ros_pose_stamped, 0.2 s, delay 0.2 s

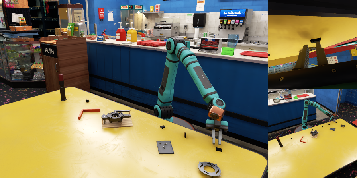R 625 471 788, 80 16 -59, -19 98 1, 18. Base. Camera 1694 492 1424, -85 -41 -33, -43 90 0
pose: {position: {x: 0.6253, y: 0.4706, z: 0.7878}, orientation: {x: -0.083, y: 0.886, z: 0.045, w: 0.453}}
gripper: {position: 0.0180}
base: {forward: 0.0000, left: 0.0000, turn_left: 0.000}

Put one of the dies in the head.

pose: {position: {x: 0.6247, y: 0.4714, z: 0.7825}, orientation: {x: -0.083, y: 0.881, z: 0.049, w: 0.463}}
base: {forward: 0.0000, left: 0.0002, turn_left: 0.000}
